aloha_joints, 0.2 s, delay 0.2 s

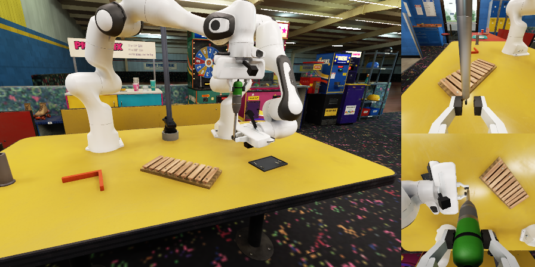R joints 37 26 22 83 -9 73 59, 458 195 338, -2 -1 -100, 0 -100 1, 36. L joints 1 23 -7 142 84 88 15, 455 203 134, 0 -99 -11, -100 0 0, 16. Camera 1155 -174 401, -91 29 -30, 30 95 1
[0.018, 0.405, -0.120, 2.485, 1.461, 1.531, 0.255, 0.20, 0.648, 0.457, 0.380, 1.451, -0.160, 1.280, 1.038, 0.45]

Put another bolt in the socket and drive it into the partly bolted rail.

[0.004, 0.408, -0.133, 2.483, 1.439, 1.542, 0.253, 0.14, 0.647, 0.457, 0.382, 1.445, -0.156, 1.287, 1.036, 0.00]
